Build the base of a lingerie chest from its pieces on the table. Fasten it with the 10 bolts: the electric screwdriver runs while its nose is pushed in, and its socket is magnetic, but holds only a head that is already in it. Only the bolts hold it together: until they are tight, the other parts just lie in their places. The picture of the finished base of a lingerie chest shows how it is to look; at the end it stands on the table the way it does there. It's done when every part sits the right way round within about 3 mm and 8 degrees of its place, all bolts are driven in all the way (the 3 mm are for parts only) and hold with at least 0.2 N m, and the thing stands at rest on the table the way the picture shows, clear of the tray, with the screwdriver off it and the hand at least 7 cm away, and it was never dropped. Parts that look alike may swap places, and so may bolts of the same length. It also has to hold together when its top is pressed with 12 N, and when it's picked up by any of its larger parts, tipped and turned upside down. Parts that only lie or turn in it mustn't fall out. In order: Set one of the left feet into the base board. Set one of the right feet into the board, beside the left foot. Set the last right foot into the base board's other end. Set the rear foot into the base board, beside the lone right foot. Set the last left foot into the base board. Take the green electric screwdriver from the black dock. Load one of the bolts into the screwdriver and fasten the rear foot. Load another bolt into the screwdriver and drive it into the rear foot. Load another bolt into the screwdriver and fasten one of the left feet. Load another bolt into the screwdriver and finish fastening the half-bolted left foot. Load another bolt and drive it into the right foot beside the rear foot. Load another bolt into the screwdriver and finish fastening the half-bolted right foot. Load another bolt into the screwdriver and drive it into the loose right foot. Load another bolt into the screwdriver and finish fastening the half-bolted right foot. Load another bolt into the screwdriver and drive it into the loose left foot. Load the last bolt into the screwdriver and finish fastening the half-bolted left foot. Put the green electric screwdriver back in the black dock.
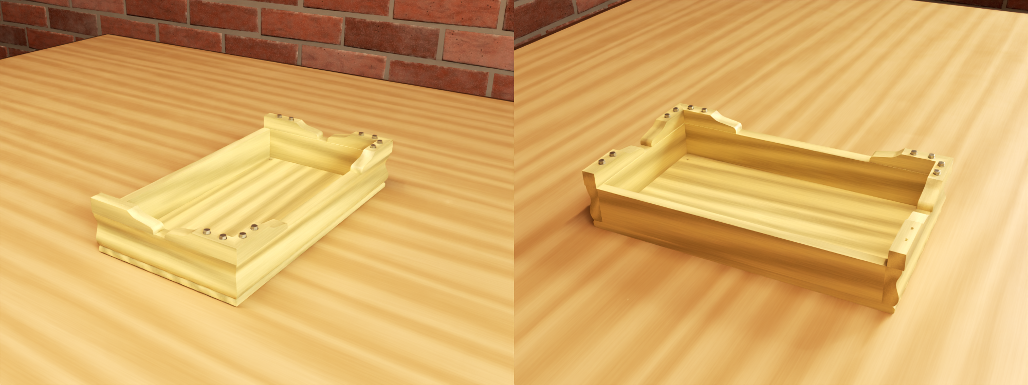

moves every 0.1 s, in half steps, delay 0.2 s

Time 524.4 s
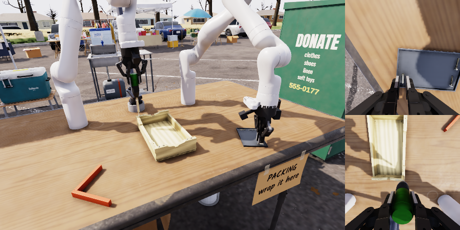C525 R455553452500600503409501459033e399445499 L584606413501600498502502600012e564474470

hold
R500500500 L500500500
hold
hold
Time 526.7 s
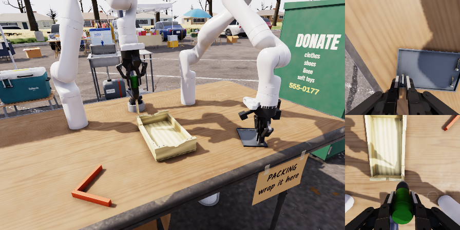C525 R454555452499600502409500459033e400446500 L584606413501600498502502600012e564474470

hold
hold
hold
hold
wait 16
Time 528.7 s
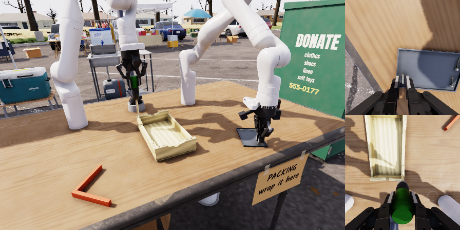C525 R454555452499600502409500459033e400446500 L584606413501600498502502600012e564474470

hold
hold
hold
hold
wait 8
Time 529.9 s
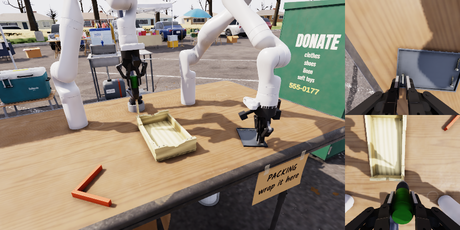C525 R454555452499600502409500459033e400446500 L584606413501600498502502600012e564474470

hold
hold
hold
hold
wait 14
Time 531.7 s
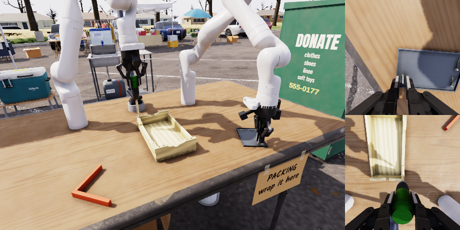C525 R454555452499600502409500459033e400446500 L584606413501600498502502600012e564474470

hold
hold
hold
hold
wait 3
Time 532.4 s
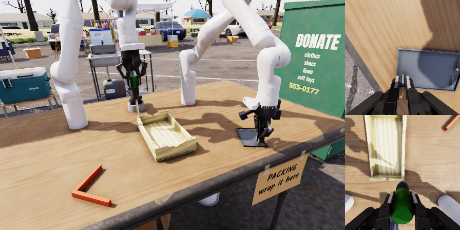C525 R454555452499600502409500459033e400446500 L584606413501600498502502600012e564474470

hold
hold
hold
hold
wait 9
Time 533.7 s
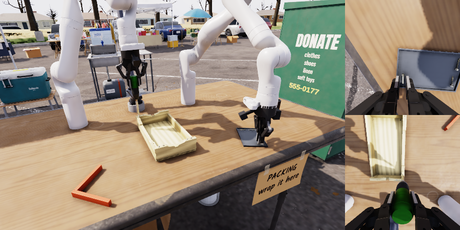C525 R454555452499600502409500459033e400446500 L584606413501600498502502600012e564474470

L500502500502500501500
R500502500 L500506500504502501500
L500510500
R500502500 L499512502502502501500
L499508502
R500502500 L501504504
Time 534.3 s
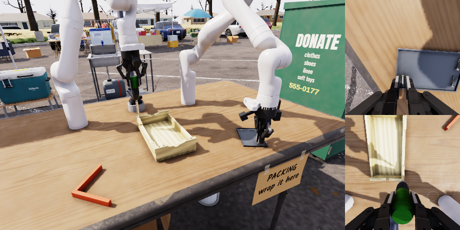C525 R455556452499600502409500459033e401446500 L584607413500600500503500600012e564475468

L500500506
L501500511
R501502498 L500500513e493494502
L501498511
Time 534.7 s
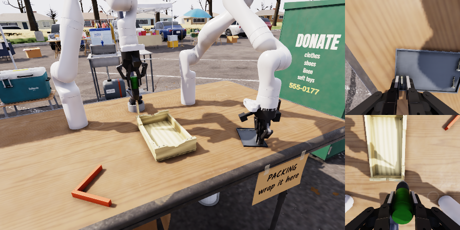C525 R455556452499600502409500459033e401446500 L584608414500600500503500600012e565475468

L500500508
L501500511
L501500511
hold
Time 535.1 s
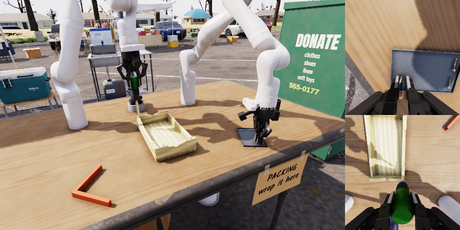C525 R455556452499600503409500459033e401446499 L584608416500600500503500600012e564474469

L499498502
L500494500500500500503
L502492499500506500503
L503492497500514500503
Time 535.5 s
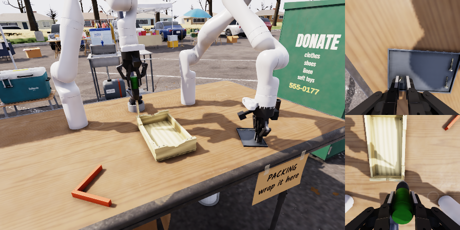C525 R455556452499600503409500459033e401446499 L584608417500600500503500600012e564473470

L507494496500524500494
L508496494500532500500
L508498494500534500500
L506500493500536500500
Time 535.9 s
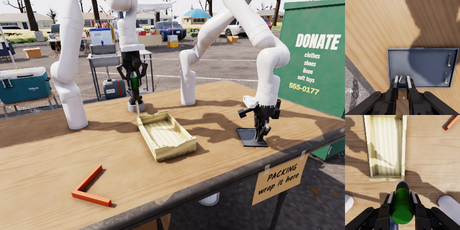C525 R455556452499600503409500459033e401446499 L585606417500600500513500599009e565473471

L508498494500530500500
L506498495500522500500
L501498496500514500500
hold
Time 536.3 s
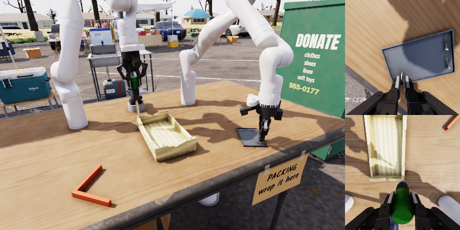C525 R455556452499600503409500459033e401446499 L587606416501600500535500594010e569474472

hold
hold
hold
hold
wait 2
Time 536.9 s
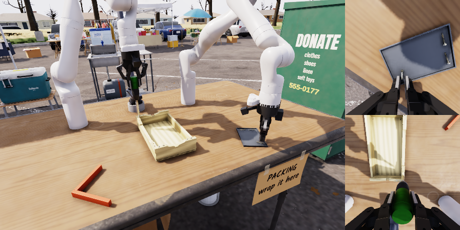C525 R455556452499600503409500459033e401446499 L587605415500600500543500591010e569475472

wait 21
R500498500 L500504500
R500496500 L498508499500502500500
L498514499502504501500
L498514499502504501500
L498512499
R500500500 L499508498
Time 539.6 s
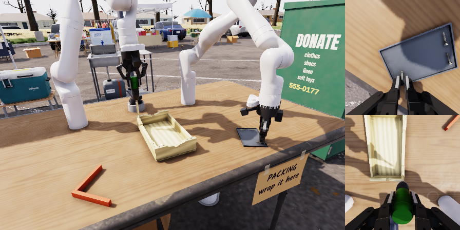C525 R455556452499600502409500459033e401446500 L587607415500600500544500590010e570476472

R500502500 L500506500
R500502500
R500502500
L502504501500500500491
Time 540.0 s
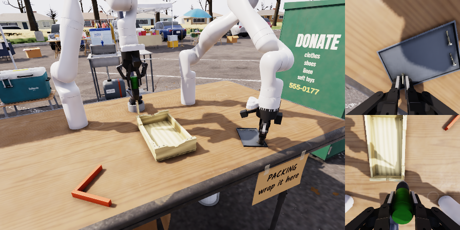C525 R455556452499600502409500459033e401446500 L587609415500600500545499589009e570477471

hold
hold
hold
hold
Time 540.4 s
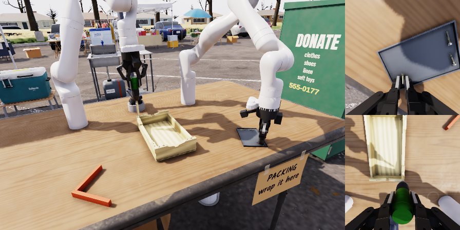C525 R455557452499600502409500459033e401446500 L587609415500600500545500589009e570477471

hold
hold
hold
hold
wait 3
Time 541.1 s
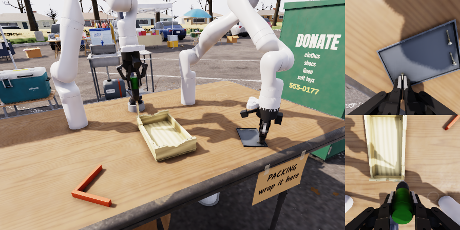C525 R455557452499600502409500459033e401446500 L587609415500600500545500589002e570477471

hold
hold
hold
hold
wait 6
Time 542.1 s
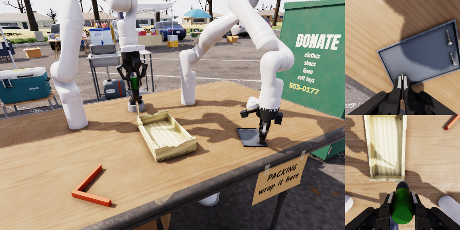C525 R455557452499600502409500459033e401446500 L587609415500600500545500589002e570477471

R500500500 L499500502
R500504500 L499494502
R500508500 L499484502
R500512500 L498470499
R500516500 L495464503499496504500
R498516499 L488462511497492510500
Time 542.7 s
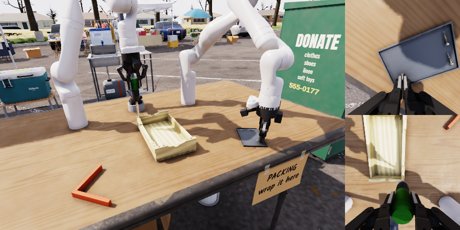C525 R455558452499600502409500459033e402446500 L587607415500600500545500589002e570476471

R498512499 L484464520494488515500
R498510501 L474468524492484519500
R497512503 L469474528493480523500
L466476532492478527500
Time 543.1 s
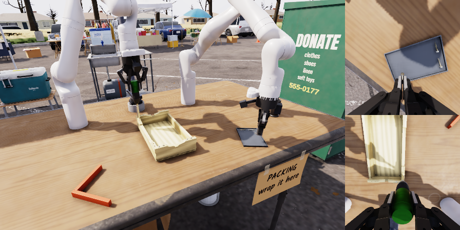C525 R455560452500600503409501459033e403447500 L585600417495600498540504592002e571471478

R498508501 L467478534492478529500
R498508501 L465478535493478529500
L463478533495478530500
R497508503 L465476533495478532500
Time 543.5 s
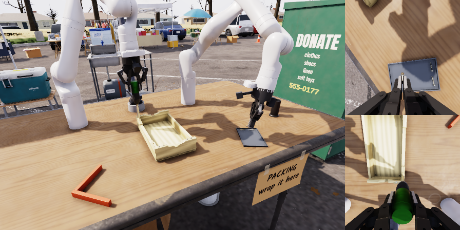C525 R455561452500600502409501459033e403447500 L578595424479597490524515596002e576467489

L465478533497480532500
R498508501 L467476534497480530500e529500550
R498508501 L465476535499480531500
L466476536499480531500
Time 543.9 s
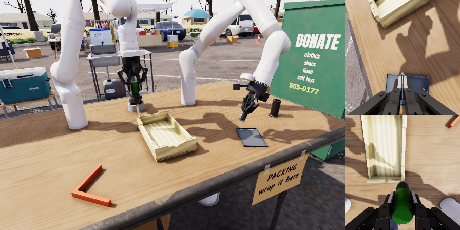C525 R454561452500600502409501459033e403447500 L569589431459589481502522598002e583465501

L467476534501482534500
R498508501 L465476533501482534500
L467476534502482534500
R498508501 L465476533502484534500
